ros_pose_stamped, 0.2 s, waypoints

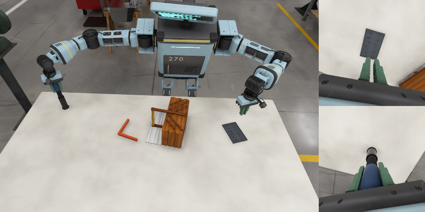R 290 -809 924, 0 0 -100, 50 -86 0, 34. L 459 330 950, 0 0 -100, 35 -94 0, 9. Base. Camera 1283 -98 1823, -70 -4 -71, -5 100 0
right_pose: {position: {x: 0.2897, y: -0.8086, z: 0.9239}, orientation: {x: 0.965, y: 0.261, z: 0.002, w: 0.001}}
right_gripper: {position: 0.0342}
left_pose: {position: {x: 0.4594, y: 0.3297, z: 0.9497}, orientation: {x: -0.984, y: -0.176, z: -0.001, w: 0.001}}
left_gripper: {position: 0.0091}
base: {forward: 0.0000, left: 0.0000, turn_left: 0.000}

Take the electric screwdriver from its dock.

right_pose: {position: {x: 0.2897, y: -0.8086, z: 0.9319}, orientation: {x: 0.965, y: 0.262, z: 0.002, w: 0.001}}
right_gripper: {position: 0.0006}
left_pose: {position: {x: 0.4614, y: 0.3288, z: 0.9337}, orientation: {x: -0.971, y: -0.240, z: -0.001, w: 0.001}}
left_gripper: {position: 0.0095}
base: {forward: 0.0000, left: -0.0001, turn_left: 0.000}
